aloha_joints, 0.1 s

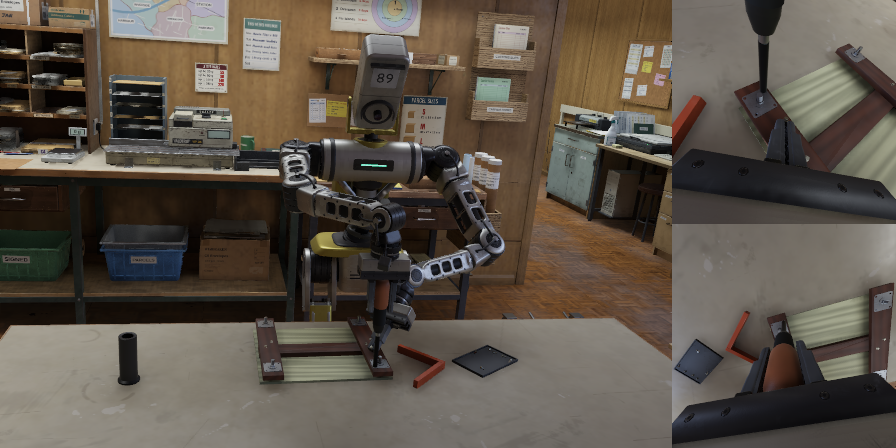R joints 83 5 -79 46 78 -92 40, 578 -57 945, 0 0 -100, 0 -100 0, 34. L joints 45 21 -77 89 -157 43 35, 505 -45 806, 55 -50 -67, -67 -74 0, 2. Torso joints 427. Base. Camera 1874 -374 1515, -95 15 -28, 14 99 6
[0.793, 0.366, -1.336, 1.559, -2.735, 0.744, 0.614, 0.01, 1.445, 0.088, -1.385, 0.808, 1.362, -1.610, 0.705, 0.31, 0.427, 0.000, 0.000, 0.000]

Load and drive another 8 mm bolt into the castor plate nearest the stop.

[0.794, 0.366, -1.337, 1.556, -2.732, 0.743, 0.613, 0.00, 1.435, 0.091, -1.387, 0.810, 1.360, -1.602, 0.705, 0.22, 0.427, 0.000, 0.000, 0.000]
